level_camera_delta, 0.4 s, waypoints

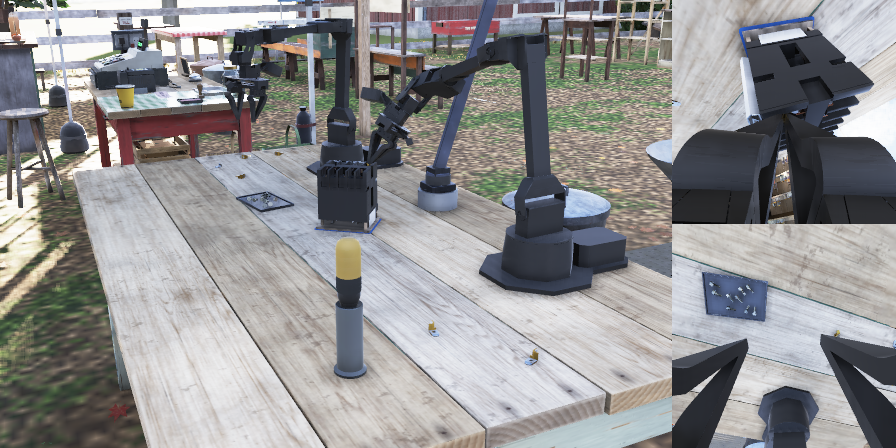R -247 315 1888, -3 100 -2, -69 -1 72, 66. L 72 373 1604, -59 80 -4, -36 -31 -88, 1. Camera 525, -1 31 95, 100 2 0

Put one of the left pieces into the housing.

R500500500 L500487501500500500499
